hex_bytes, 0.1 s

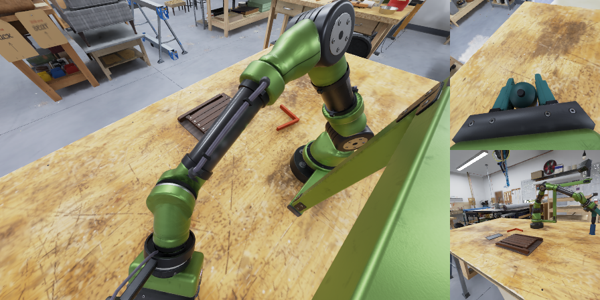R -96 350 -96, -12 64 -76, -99 0 15, 41. Camera 536, 0 82 57, 100 0 0

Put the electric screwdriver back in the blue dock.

7EA7FA81A800800800A9F
